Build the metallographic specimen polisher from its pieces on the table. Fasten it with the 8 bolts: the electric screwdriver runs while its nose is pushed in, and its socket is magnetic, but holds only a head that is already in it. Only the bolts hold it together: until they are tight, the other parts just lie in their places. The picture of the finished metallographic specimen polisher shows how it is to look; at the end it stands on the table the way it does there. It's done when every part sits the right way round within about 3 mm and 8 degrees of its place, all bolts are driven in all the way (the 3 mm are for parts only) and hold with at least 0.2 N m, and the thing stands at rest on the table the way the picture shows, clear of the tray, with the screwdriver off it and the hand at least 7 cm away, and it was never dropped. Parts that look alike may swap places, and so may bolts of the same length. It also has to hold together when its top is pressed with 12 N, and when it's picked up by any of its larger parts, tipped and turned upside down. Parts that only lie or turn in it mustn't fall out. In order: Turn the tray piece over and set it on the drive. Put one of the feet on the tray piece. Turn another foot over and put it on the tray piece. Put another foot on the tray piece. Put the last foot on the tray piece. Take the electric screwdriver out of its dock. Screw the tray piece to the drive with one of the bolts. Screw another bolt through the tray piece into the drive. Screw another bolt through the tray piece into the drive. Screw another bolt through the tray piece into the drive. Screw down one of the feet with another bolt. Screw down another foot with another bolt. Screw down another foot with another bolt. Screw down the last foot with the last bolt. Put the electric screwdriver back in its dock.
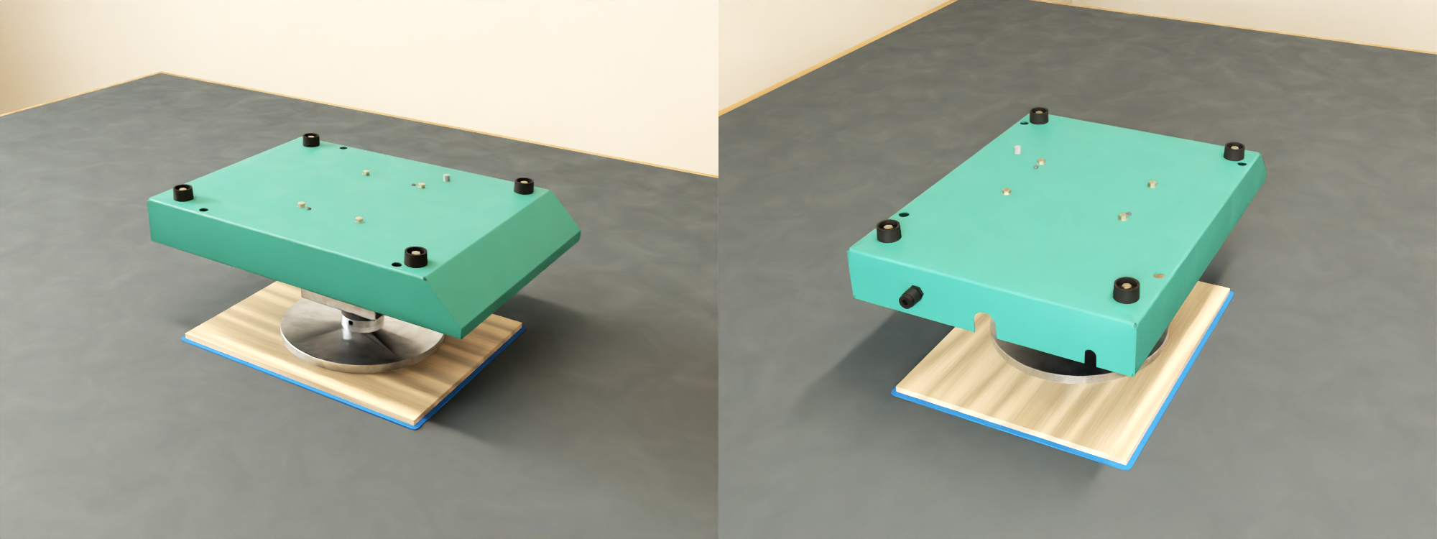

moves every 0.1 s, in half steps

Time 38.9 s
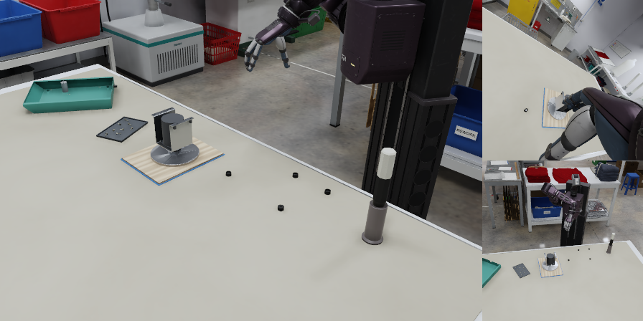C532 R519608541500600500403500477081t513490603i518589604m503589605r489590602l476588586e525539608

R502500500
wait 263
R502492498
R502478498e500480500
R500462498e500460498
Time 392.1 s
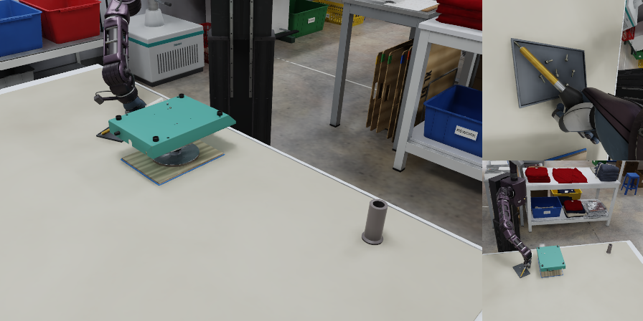C532 R424675575541581457495549587000t530554586i517531558m505529558r493526555l482525553e412584624

R503496510484496497500i501507489
R499496510480496496500m500510490
R497496510479498494500e467500537
R501494506479502494500
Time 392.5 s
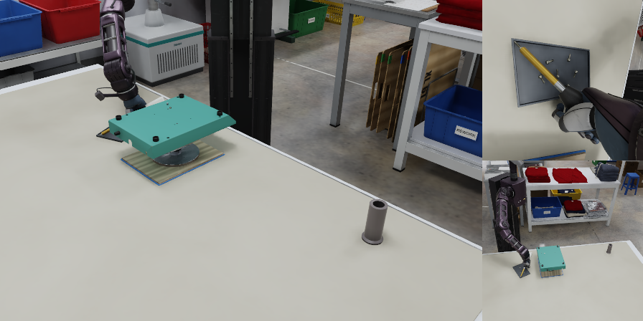C532 R424675576543574448494560580000t530553586i517530558m505529558r492526555l482525553e406583630

R502494500479506494500
R499494494479510494500i500508490
R499496494480510496500
R500494496480510496500
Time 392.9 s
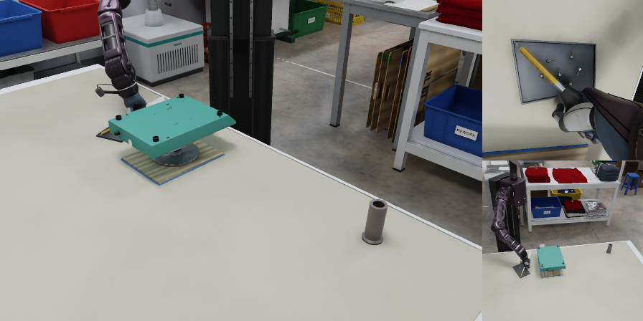C532 R424674575541564434501572570000t529554586i516531558m505529558r492526555l482525553e402582635

R502494498479510494500
R500492496479510494500
R498492496481508494500
R500494498488506495500r499511489
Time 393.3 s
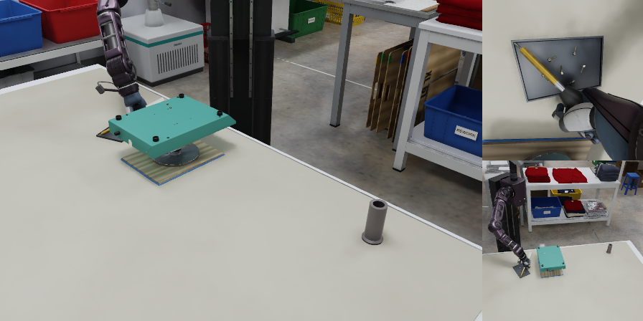C532 R423672573538551423508581558000t529554586i516531559m505529558r492526555l482525553e399582640

Ri501507489
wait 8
Ri502507489r499511488
hold
hold
hold
R502498502
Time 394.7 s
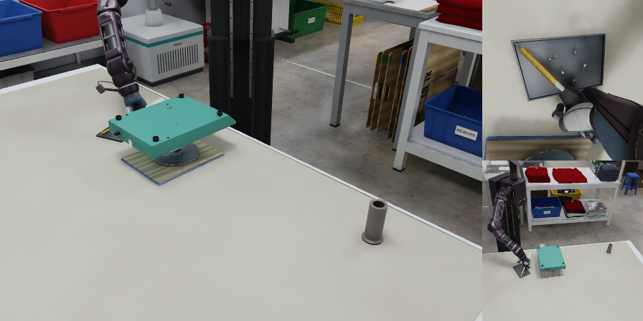C532 R423672573537549421509582556000t530553586i517530558m505529558r492526555l482525553e399582640

R504496504
R506494503i501508489
R510492503
R510492503500500498500
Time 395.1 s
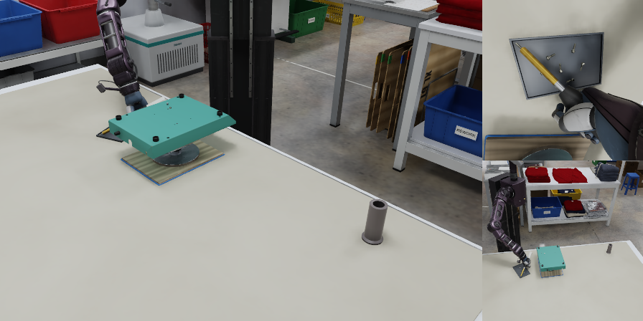C532 R424672573537549421509582556000t530553586i517531558m505529558r493526555l482525553e398582640

Rm499510490
hold
hold
Ri500508490r499511489
hold
